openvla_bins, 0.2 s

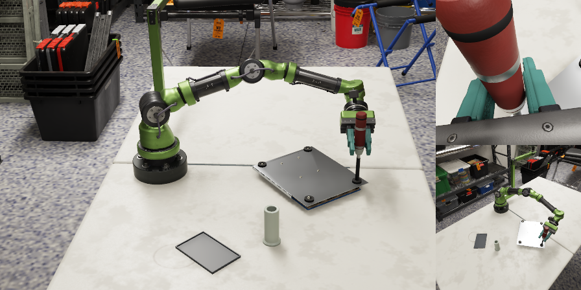R 398 12 1799, -4 81 -58, -100 1 8, 34. Camera 1019, -4 -88 -47

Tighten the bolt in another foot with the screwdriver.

128 128 129 128 128 128 0
